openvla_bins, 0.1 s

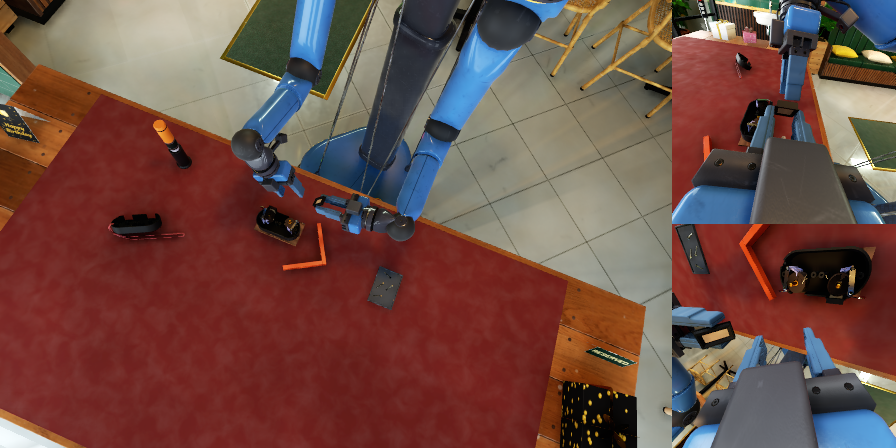R -129 -94 1077, 36 42 84, -91 -4 41, 54. L -36 -54 1050, -92 -28 27, 36 -86 36, 27. Base. Camera 1154, 7 -31 -95

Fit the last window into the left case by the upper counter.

125 128 126 124 115 123 137 122 135 129 116 131 135 0 128 128 128
